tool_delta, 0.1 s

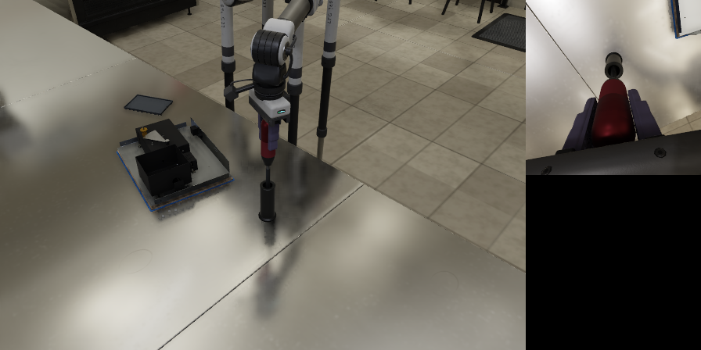R 11 605 849, -1 100 -1, -45 0 89, 36. Base. Camera 856, 0 64 77, 100 0 0

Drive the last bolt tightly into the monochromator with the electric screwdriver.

R503506466500500501464 B500500500
